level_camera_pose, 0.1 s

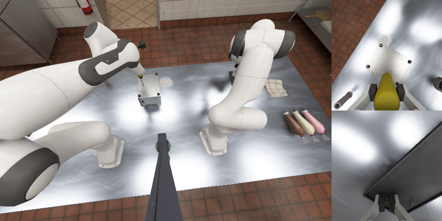R 629 871 729, 0 100 0, -73 0 -68, 6. L -156 536 504, 38 89 27, 59 -1 -81, 32. Camera 889, 0 92 39, 100 0 0
R657718432500600500427500432006 L461634376538589527559499419032

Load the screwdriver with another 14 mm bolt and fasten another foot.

R657718432500600500427500432000 L461634375537589527559500419000
